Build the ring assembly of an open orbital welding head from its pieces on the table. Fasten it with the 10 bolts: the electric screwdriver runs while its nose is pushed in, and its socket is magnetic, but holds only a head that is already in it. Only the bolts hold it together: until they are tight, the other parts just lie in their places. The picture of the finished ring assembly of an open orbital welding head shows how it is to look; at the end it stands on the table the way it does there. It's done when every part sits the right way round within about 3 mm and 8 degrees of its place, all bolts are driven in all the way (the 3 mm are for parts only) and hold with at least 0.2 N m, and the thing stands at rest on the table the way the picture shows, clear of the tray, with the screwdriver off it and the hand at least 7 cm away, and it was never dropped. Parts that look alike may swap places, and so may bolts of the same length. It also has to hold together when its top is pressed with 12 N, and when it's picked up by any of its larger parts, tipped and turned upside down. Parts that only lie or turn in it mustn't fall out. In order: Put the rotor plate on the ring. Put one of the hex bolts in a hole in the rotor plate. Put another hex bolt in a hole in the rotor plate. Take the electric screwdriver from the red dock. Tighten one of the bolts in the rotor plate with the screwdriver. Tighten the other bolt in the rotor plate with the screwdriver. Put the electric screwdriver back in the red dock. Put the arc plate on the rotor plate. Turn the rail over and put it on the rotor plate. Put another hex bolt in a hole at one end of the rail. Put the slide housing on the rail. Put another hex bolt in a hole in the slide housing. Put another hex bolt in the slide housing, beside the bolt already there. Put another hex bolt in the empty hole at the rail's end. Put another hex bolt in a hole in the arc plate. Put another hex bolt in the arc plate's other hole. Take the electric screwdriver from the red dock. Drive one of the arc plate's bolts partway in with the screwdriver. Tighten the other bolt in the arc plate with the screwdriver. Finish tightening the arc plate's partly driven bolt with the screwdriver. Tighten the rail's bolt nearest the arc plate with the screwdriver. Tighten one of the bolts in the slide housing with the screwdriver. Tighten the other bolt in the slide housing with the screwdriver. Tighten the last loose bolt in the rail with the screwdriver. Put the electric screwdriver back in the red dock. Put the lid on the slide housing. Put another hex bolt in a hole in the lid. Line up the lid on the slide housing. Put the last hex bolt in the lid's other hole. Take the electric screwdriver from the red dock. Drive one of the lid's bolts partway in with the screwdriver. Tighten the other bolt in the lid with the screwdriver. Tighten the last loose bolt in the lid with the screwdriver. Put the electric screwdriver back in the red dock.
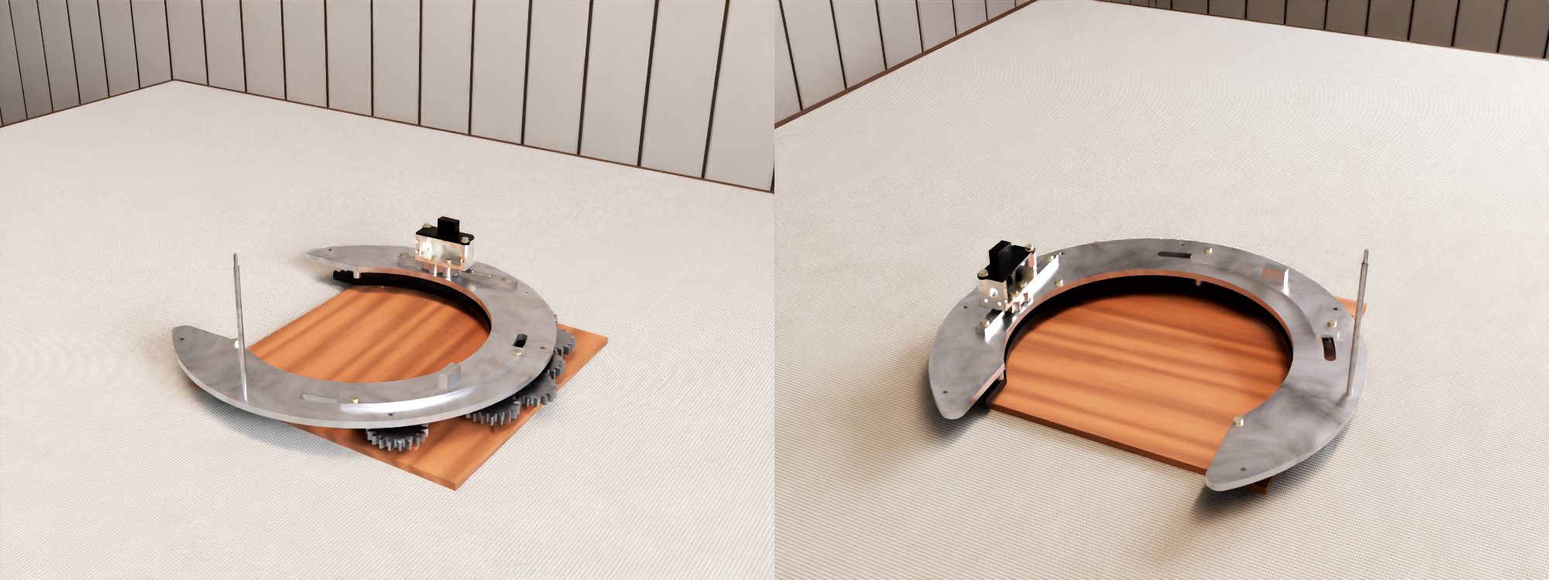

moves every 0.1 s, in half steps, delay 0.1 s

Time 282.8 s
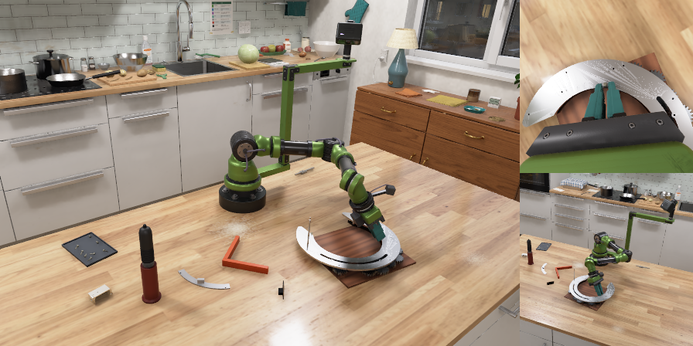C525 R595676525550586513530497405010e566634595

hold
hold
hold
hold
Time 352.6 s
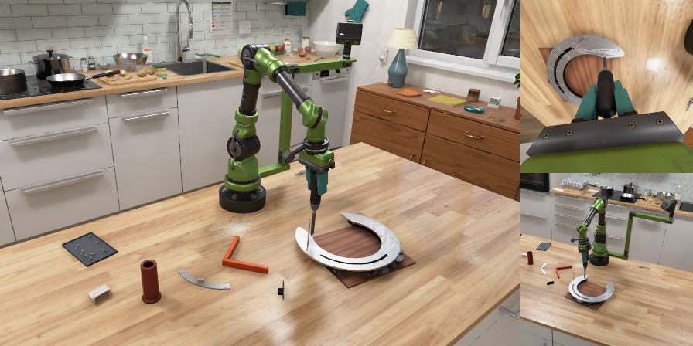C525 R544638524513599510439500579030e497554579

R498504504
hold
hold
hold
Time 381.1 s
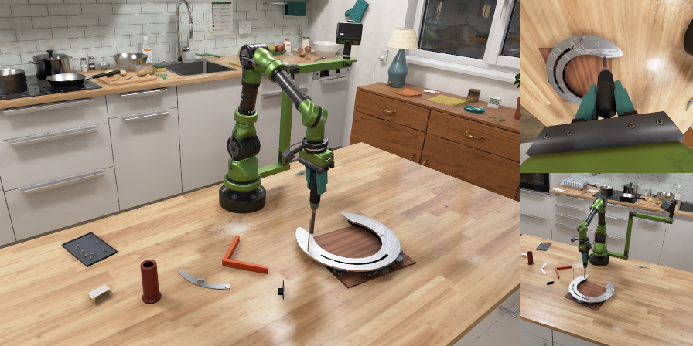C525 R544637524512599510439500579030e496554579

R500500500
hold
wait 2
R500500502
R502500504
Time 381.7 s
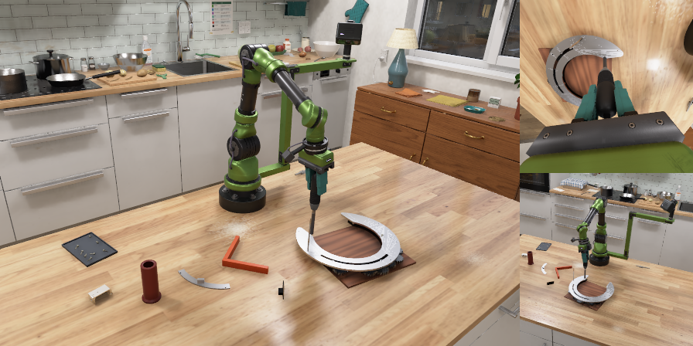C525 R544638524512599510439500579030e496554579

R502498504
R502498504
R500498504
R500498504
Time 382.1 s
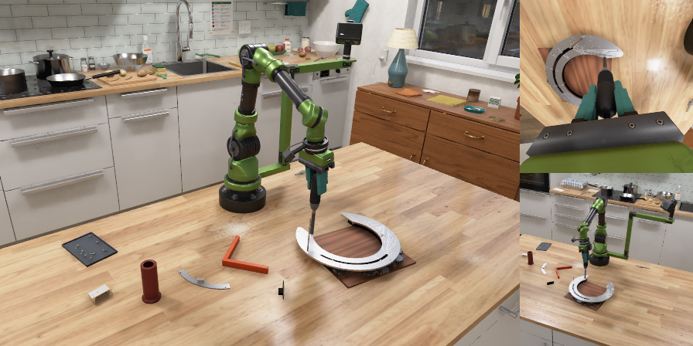C525 R544638525512599509439500579030e496554579

R500498504
hold
hold
hold
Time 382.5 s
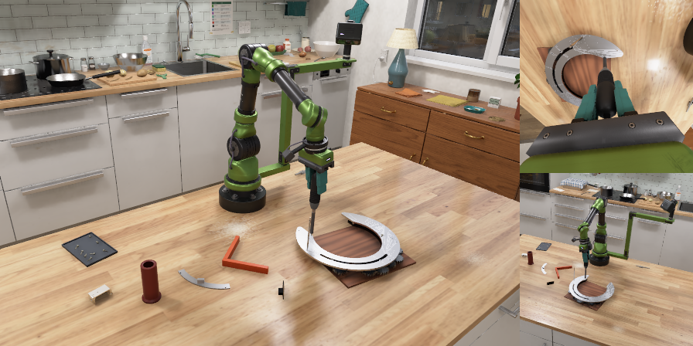C525 R544638525512599509439500579030e495553580

hold
hold
hold
hold
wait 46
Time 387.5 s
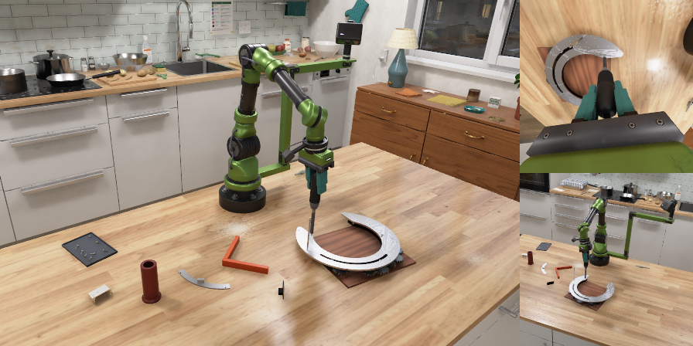C525 R544638525512599509439500579030e495553580

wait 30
R502500502
hold
R502498504
hold
hold
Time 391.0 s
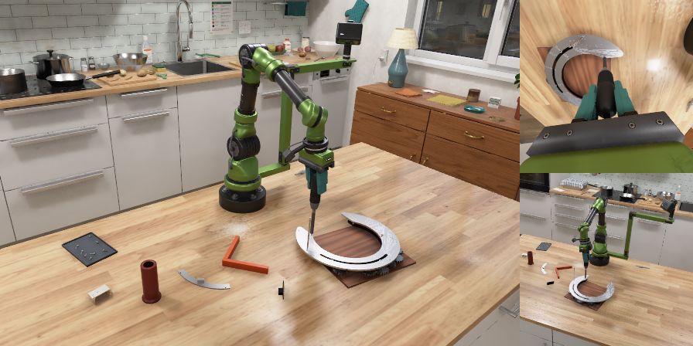C525 R544638526512599509439500579030e495553580

R502500502504500498500
hold
hold
hold
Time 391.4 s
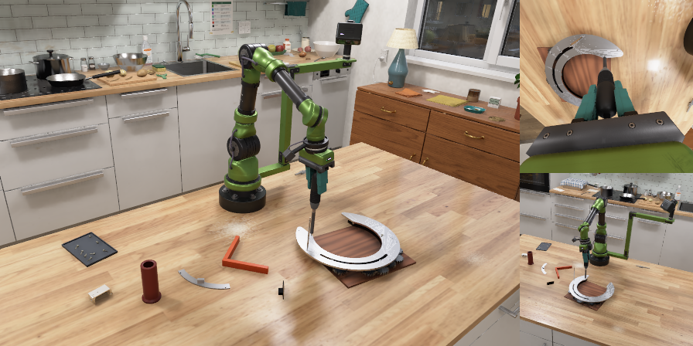C525 R544638526512599509439500579030e495553580

hold
hold
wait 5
R500498500
hold
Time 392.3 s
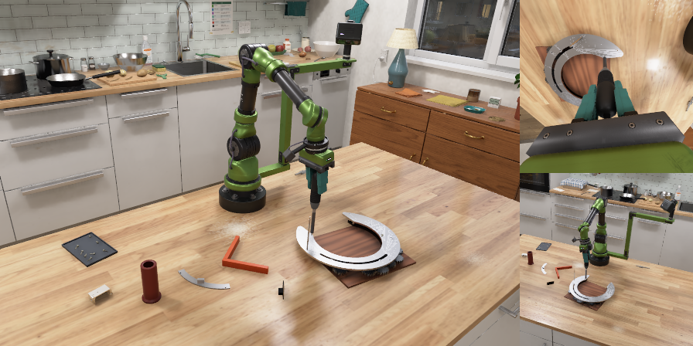C525 R545638526512599510439500579030e495553580

hold
hold
hold
hold
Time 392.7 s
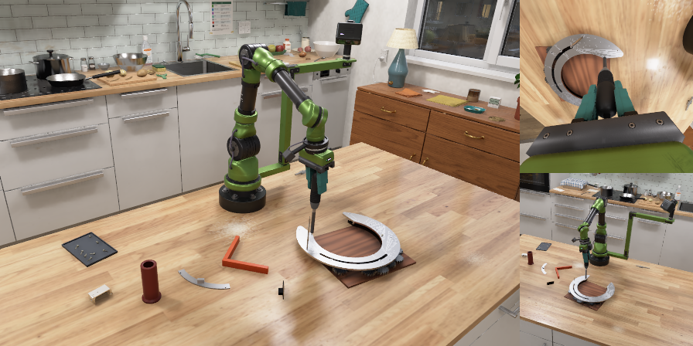C525 R544638526512599510439500579030e495553580

hold
hold
hold
hold
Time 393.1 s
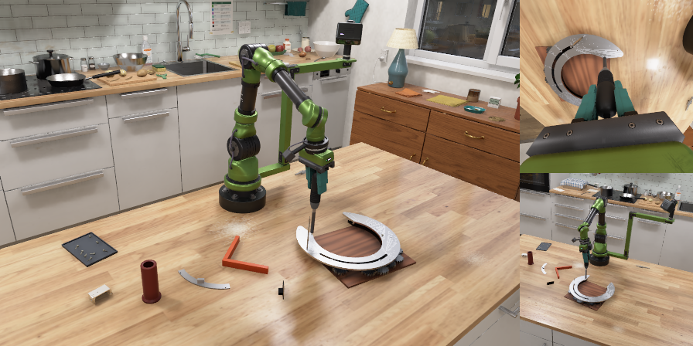C525 R544638526512599510439500579030e495553580

hold
R500498502
R500498504
R502498504
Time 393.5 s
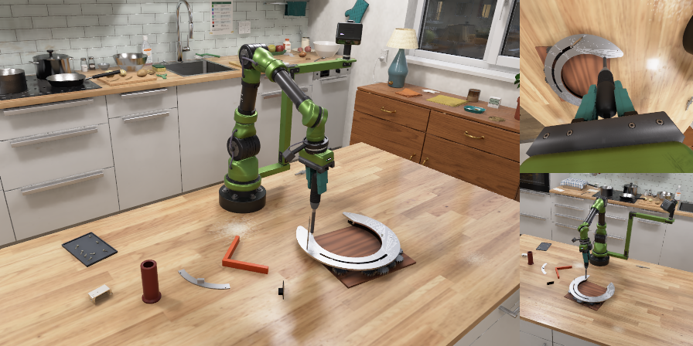C525 R544638526512599510439500579030e495553580

R502500502500500500500
hold
hold
hold
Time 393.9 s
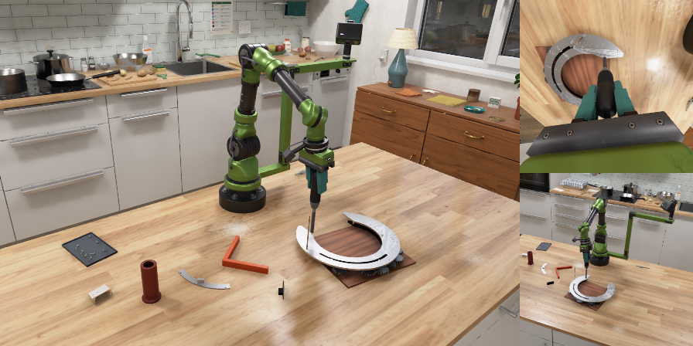C525 R544638526512599510439500579030e495553580

hold
hold
hold
hold
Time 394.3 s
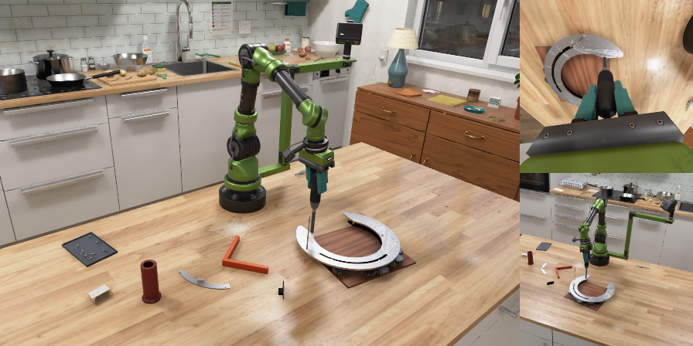C525 R544638526512599510439500579030e495553580

hold
hold
hold
hold
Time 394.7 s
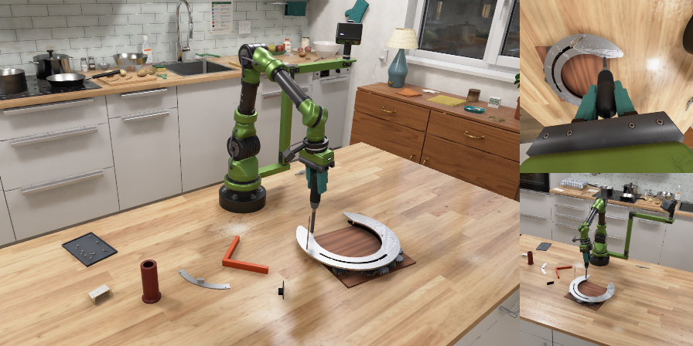C525 R544638526512599510439500579030e495553580

hold
hold
hold
hold
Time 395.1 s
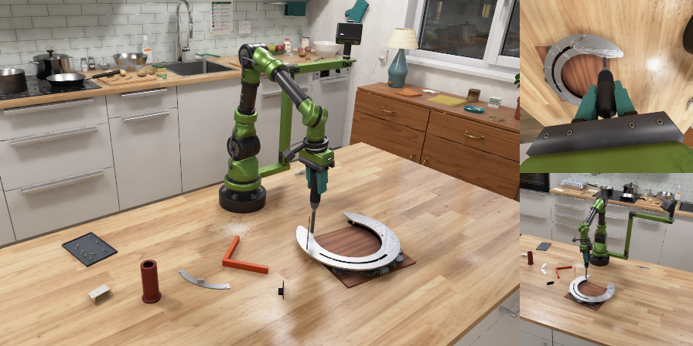C525 R544638526512599510439500579030e495553580

hold
hold
hold
hold
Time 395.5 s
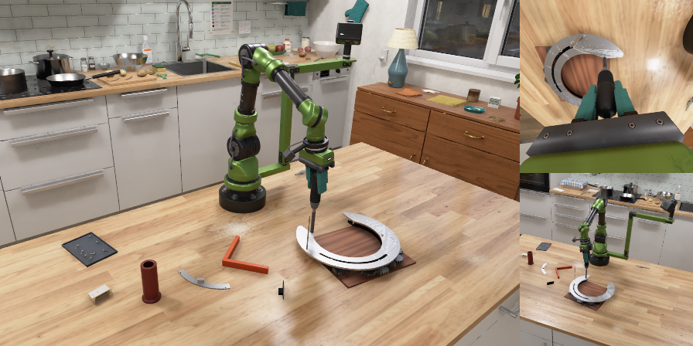C525 R544638526512599510439500579030e495553580

hold
hold
hold
R500498500
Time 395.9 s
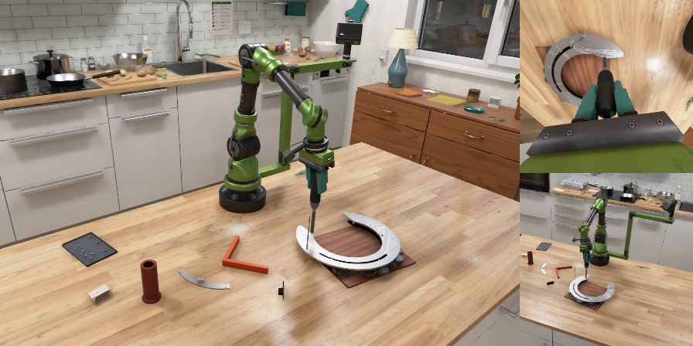C525 R544638526512599510439500579030e495553580

R500498498
hold
R500498498
R500498498
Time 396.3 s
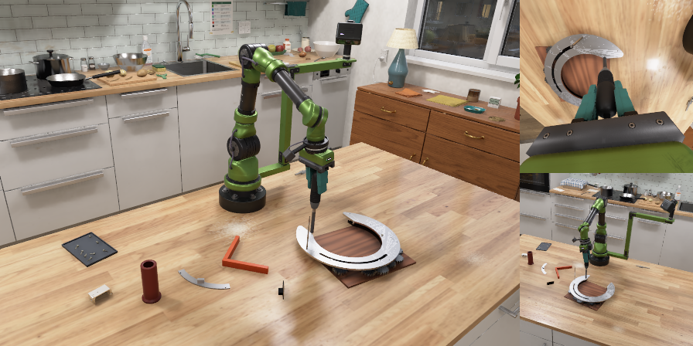C525 R544638526512599510439500579030e495553580

hold
hold
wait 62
R500498498
hold
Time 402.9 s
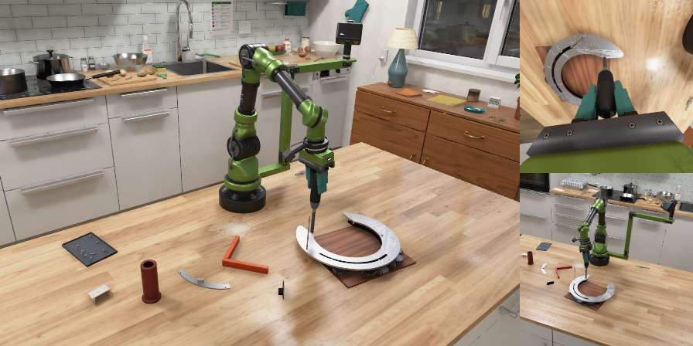C525 R544638526512599510439499579030e495553580

hold
R500498498498500500500
hold
R500498498
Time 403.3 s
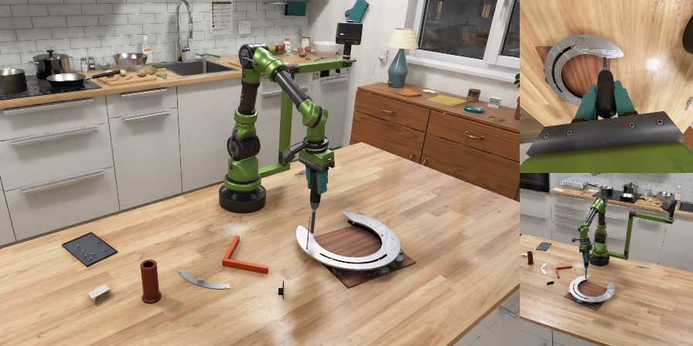C525 R544638526512599510439499579030e496553580

hold
R500500498
hold
R498498498
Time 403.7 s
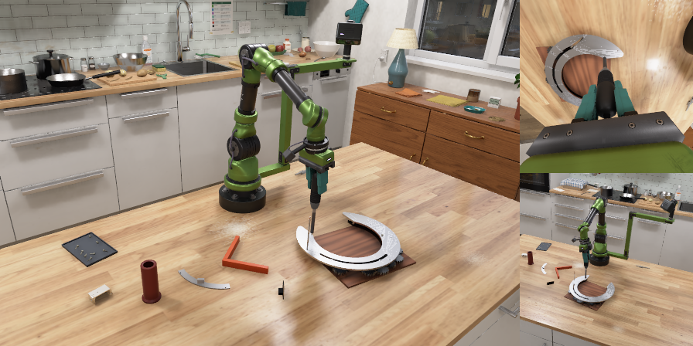C525 R544638525512599510439500579030e496554580

hold
R500498498
hold
hold
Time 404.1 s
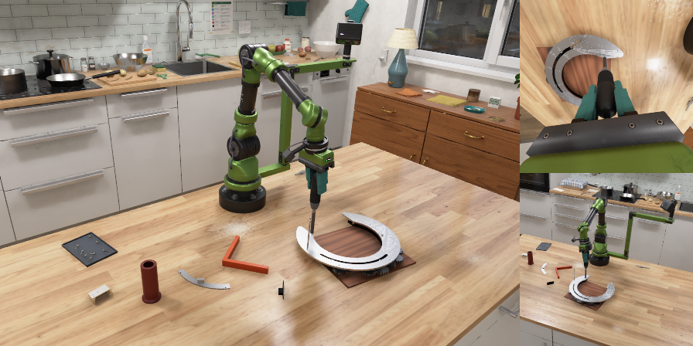C525 R544638525512599510439500579030e496554580

hold
hold
hold
hold
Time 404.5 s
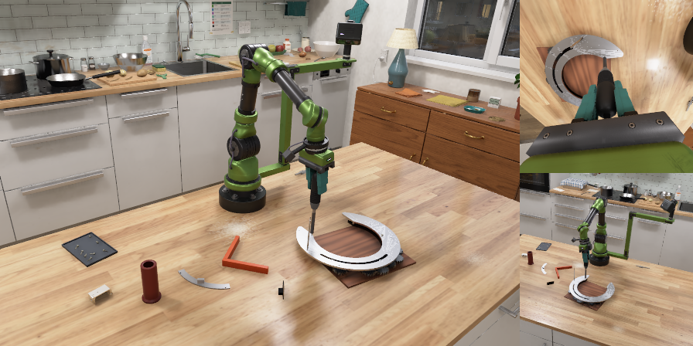C525 R544638525512599510439500579030e496554579

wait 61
R500500500
R500502502
R500502502
R500502502
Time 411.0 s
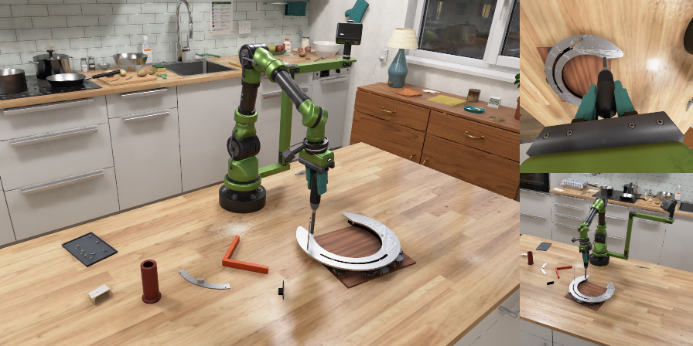C525 R544638525512599510439500579030e496554580

R500502502
hold
R498502500
hold
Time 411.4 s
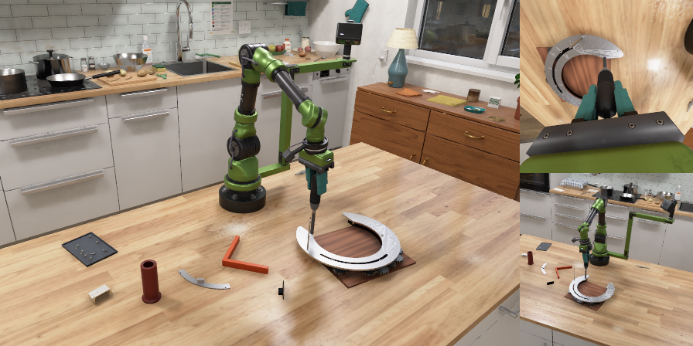C525 R544638526512599509439500579030e495553580

R498502498
hold
R500502496
R502502498
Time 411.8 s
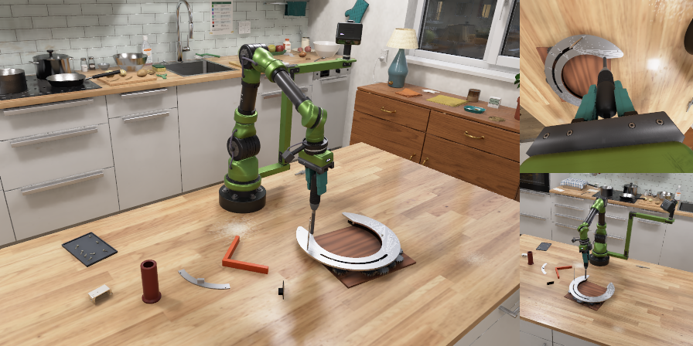C525 R544638525513599510439500579030e495553580

R504502500
R504502502
R502502504
R500502504
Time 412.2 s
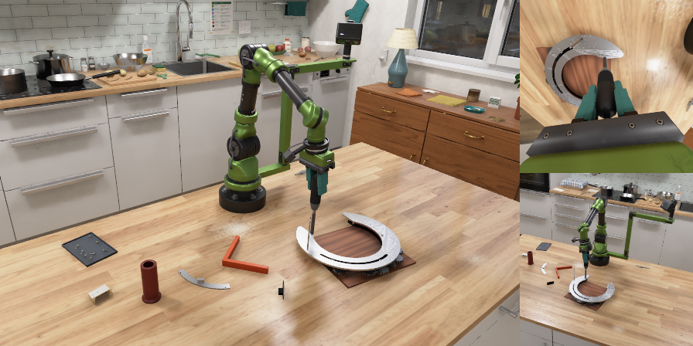C525 R545638525512599510439500579030e496554579

R498502502
hold
R498502500
hold
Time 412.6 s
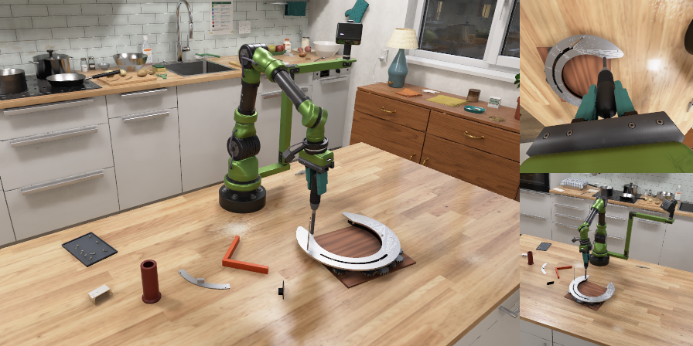C525 R544638526513599509439501579030e495553580

R500502500
hold
hold
hold
hold
hold
hold
R500502500
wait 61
R500502502
hold
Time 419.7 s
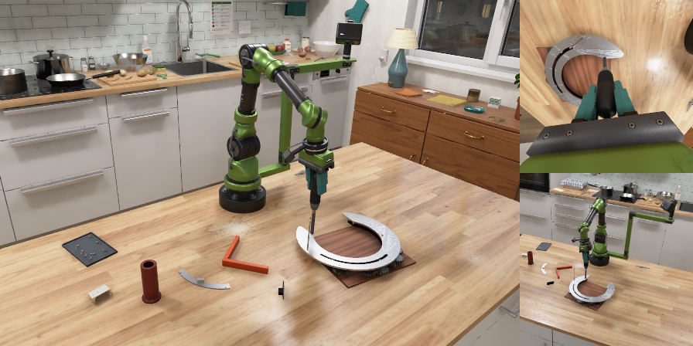C525 R544638525513599509439500579030e495553580

hold
R500502502
hold
R498502502
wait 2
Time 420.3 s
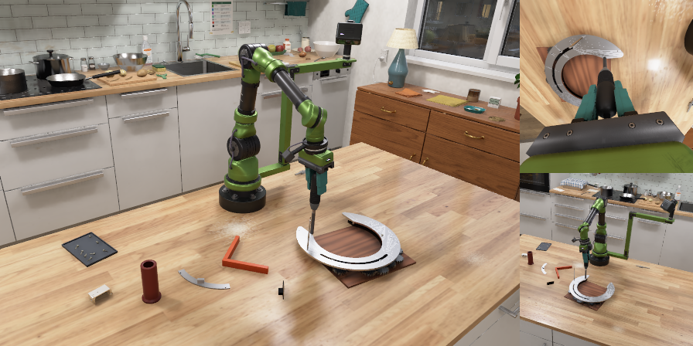C525 R544638526513599509439501579030e495553580

R500502502
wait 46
R500504500
R500506500
R500508500
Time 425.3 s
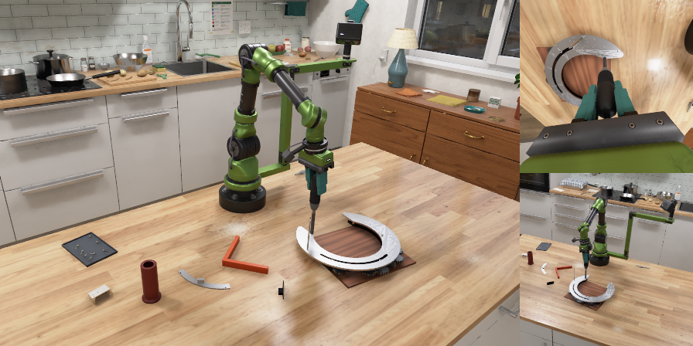C525 R544639526513599509439501579030e495553580

R500510500
hold
hold
hold
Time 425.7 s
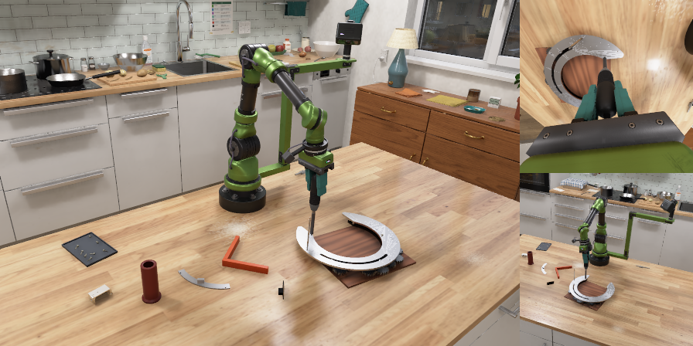C525 R544639526512599509439500579030e496554580

hold
hold
hold
hold
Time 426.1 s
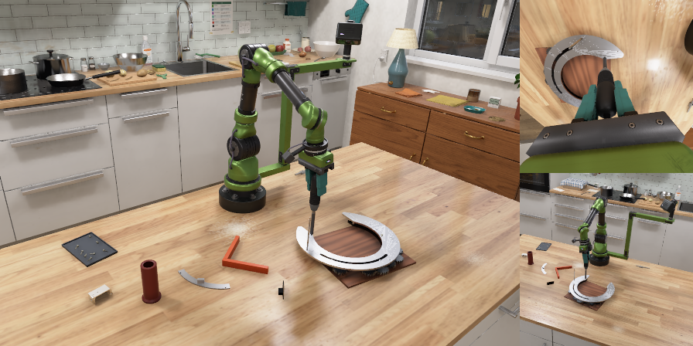C525 R544639526512599509439500579030e496554580

hold
hold
hold
hold
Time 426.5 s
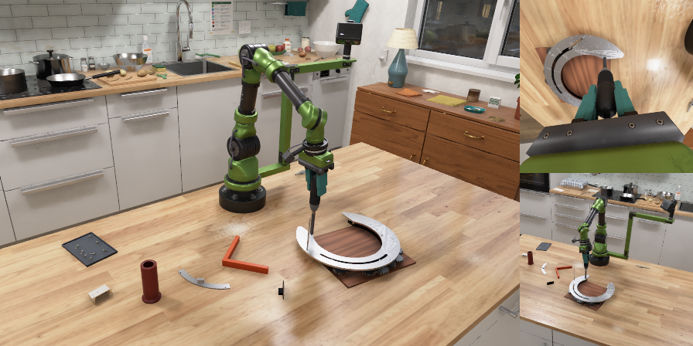C525 R544639526512599509439500579030e496554580

hold
hold
hold
hold
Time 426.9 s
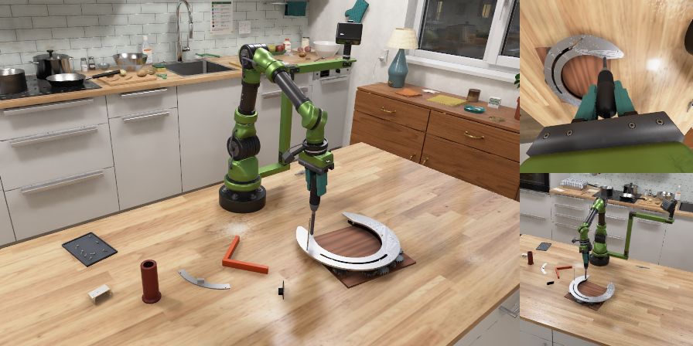C525 R544639526512599509439500579030e496554580

hold
R500500500
R500496500
hold
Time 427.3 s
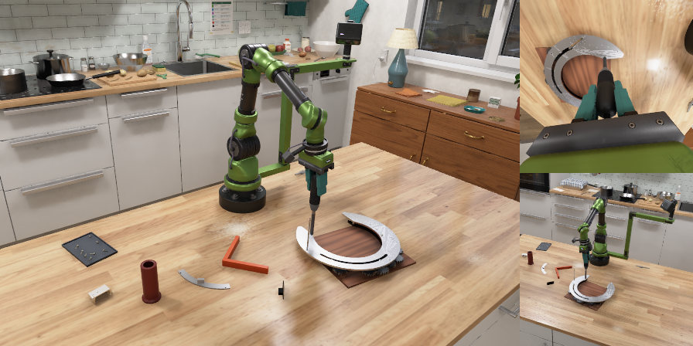C525 R544639526512599509439500579030e496554580

R500496500
hold
hold
hold
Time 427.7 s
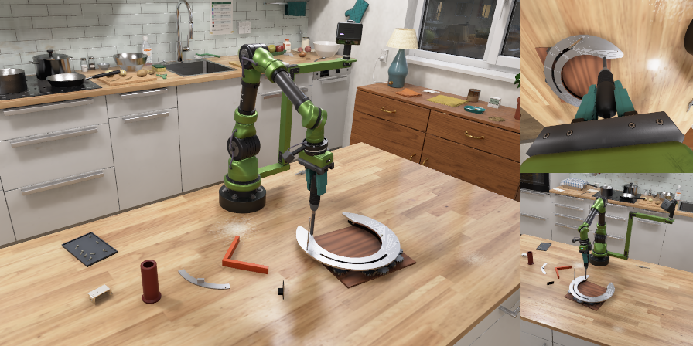C525 R544639526512599509439500579030e495553580

hold
hold
hold
hold
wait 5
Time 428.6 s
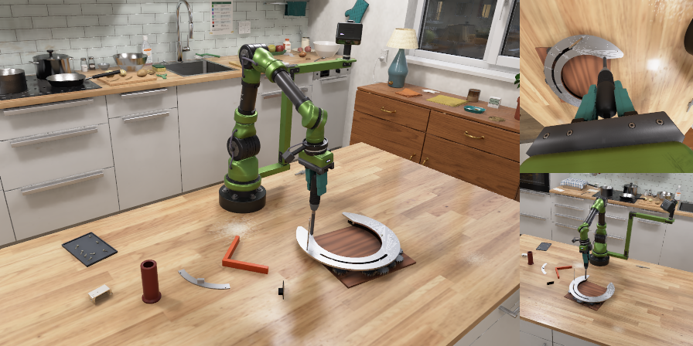C525 R544639526512599510439500579030e496553580

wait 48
R500498500
R500504500
R500510498
R500514498
R500514500
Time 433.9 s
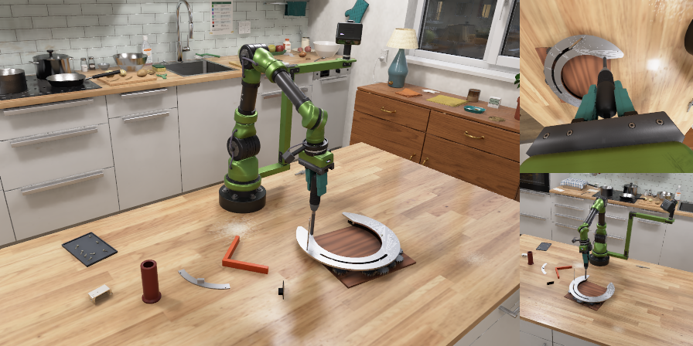C525 R544639526512599510439500579030e496554579

hold
hold
R500512500
hold
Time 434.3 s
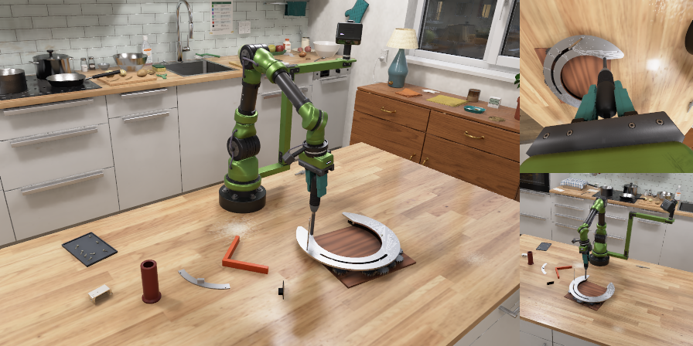C525 R544640525512599510439500579030e496554579

hold
R500514500
hold
hold
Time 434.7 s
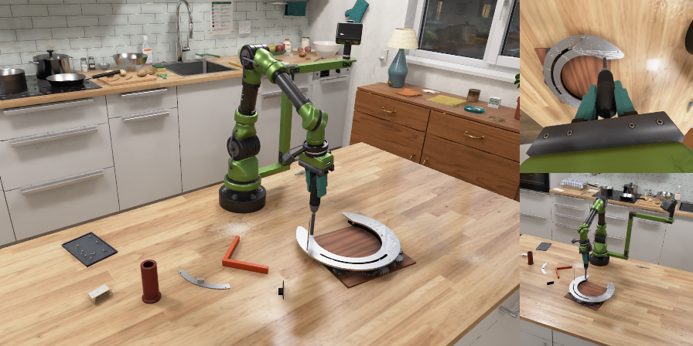C525 R544640525512599510439499579030e496554579

hold
hold
hold
hold
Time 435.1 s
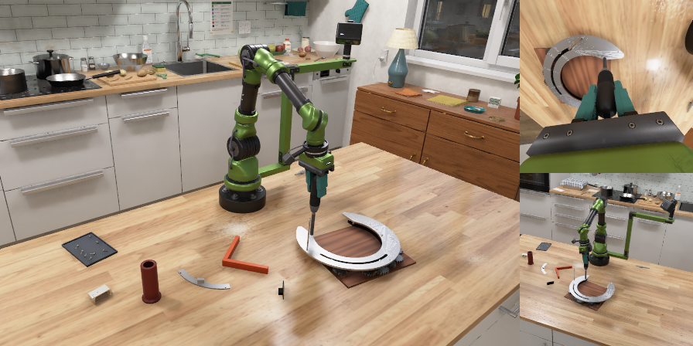C525 R544640525512599510439499579030e496554579

hold
hold
hold
hold
